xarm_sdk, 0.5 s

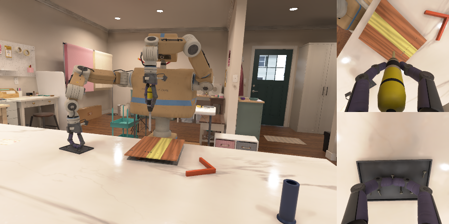R 436 -346 -1, -9 3 -100, 25 97 0, 0, tips 0 -8 128, 0 6 128. L 398 43 260, -4 1 -100, 71 71 -2, 25, tips 0 21 145, 0 -20 146. Base. Camera 1320 360 378, -96 -24 -16, -24 97 4
right.set_servo_cartesian([435.9, -346.4, -0.9, 179.9, -5.5, 165.2])
right.set_gripper_position(0)
right.move_thumb(0.0, -7.8, 127.7)
right.move_index(0.0, 6.4, 128.2)
left.set_servo_cartesian([397.5, 43.5, 259.7, -178.8, -1.9, 135.0])
left.set_gripper_position(166)
left.move_thumb(0.0, 21.3, 145.3)
left.move_index(0.0, -19.9, 146.1)
base.move(0.0, 0.0, 0.0)

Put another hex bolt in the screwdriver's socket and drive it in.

right.set_servo_cartesian([435.4, -345.9, 7.1, 180.0, -5.7, 165.3])
right.move_thumb(0.0, -5.8, 127.7)
right.move_index(0.0, 2.3, 127.1)
left.set_servo_cartesian([398.0, 43.2, 260.4, -178.8, -1.9, 135.0])
left.set_gripper_position(65)
left.move_thumb(0.0, -1.3, 135.5)
left.move_index(0.0, 13.4, 129.8)
